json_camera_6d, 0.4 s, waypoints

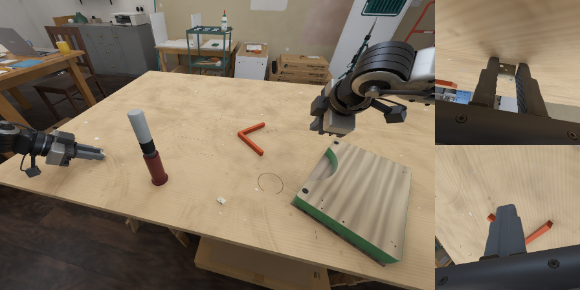R 262 -51 448, 10 28 95, -21 94 -25, 0. L -397 30 561, 61 23 76, -55 -56 62, 21. Base. Head 4 42. Camera 413, 0 -74 -67
{"right": {"position": [0.262, -0.051, 0.448], "rotation": [0.972, 0.177, -0.155, -0.213, 0.943, -0.255], "gripper": 0.000}, "left": {"position": [-0.397, 0.030, 0.561], "rotation": [-0.568, 0.794, 0.215, -0.551, -0.561, 0.618], "gripper": 0.021}, "base": [0.000, 0.000, 0.000], "head": [0.069, 0.732]}

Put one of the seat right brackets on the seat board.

{"right": {"position": [0.262, -0.051, 0.448], "rotation": [0.972, 0.177, -0.154, -0.213, 0.943, -0.255], "gripper": 0.000}, "left": {"position": [-0.397, 0.031, 0.561], "rotation": [-0.570, 0.793, 0.214, -0.550, -0.562, 0.618], "gripper": 0.036}, "base": [0.000, 0.000, 0.000], "head": [0.067, 0.733]}
